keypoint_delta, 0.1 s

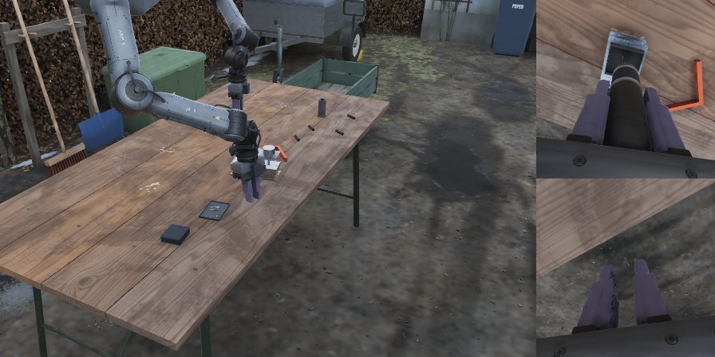R -43 793 1325, 12 98 -12, 72 0 69, 20. L -114 709 1827, 0 100 0, 19 0 98, 33. Base. Camera 975, 0 48 88, 100 0 0

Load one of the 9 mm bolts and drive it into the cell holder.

R500500500 L500504501494500468506500532 B500500500
